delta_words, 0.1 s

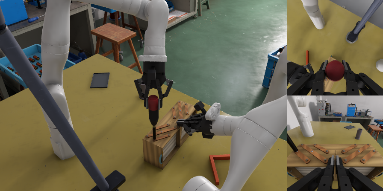R 123 801 889, -77 37 53, 57 0 82, 4. L 8 638 820, -5 87 -50, -99 0 12, 35. Camera 945, -2 60 80, 100 4 0

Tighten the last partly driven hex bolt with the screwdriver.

R down 5 near 1 tipright 1 open 1 L down 4 tipaway 0 close 15
